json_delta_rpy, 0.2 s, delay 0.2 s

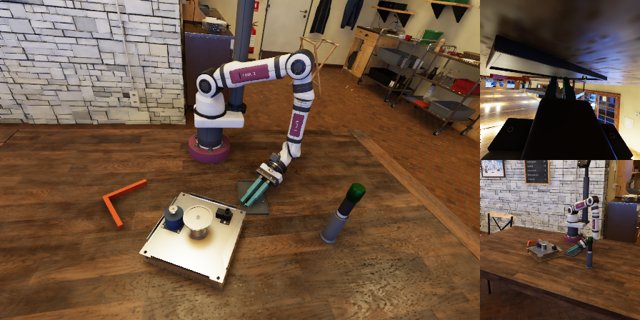R 300 99 776, 52 -71 -47, 81 59 0, 12. Camera 755 -66 1329, -75 20 -62, 17 98 11

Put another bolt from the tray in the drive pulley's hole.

{"arm": {"grip": 0.00}}
